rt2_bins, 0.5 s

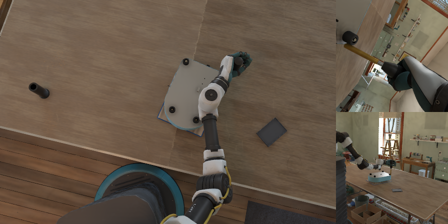R 479 -639 230, 0 -98 -20, 100 0 0, 0, tips 16 43 122, 21 49 125, 5 45 122, -13 47 121, -27 60 109. Base. Camera 191 -241 1259, 18 -6 -98, -28 -96 0

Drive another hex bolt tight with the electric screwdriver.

0 128 128 128 128 128 128 255 128 128 128 128 128 128 128 128 128 128 128 128 128 128 128 128 128 128
